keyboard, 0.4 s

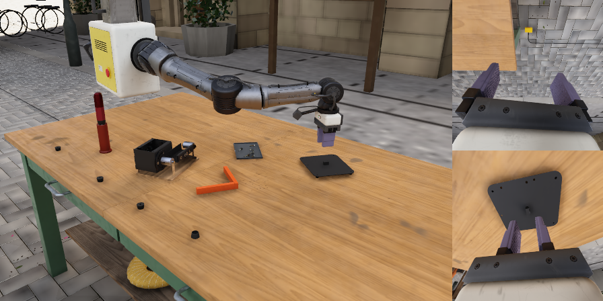R 326 504 1262, 0 100 1, -18 -1 98, 30. L -420 374 2256, 0 100 0, -55 0 84, 94. Base. Camera 1363, -1 39 92, 100 2 0

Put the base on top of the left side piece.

R> f28
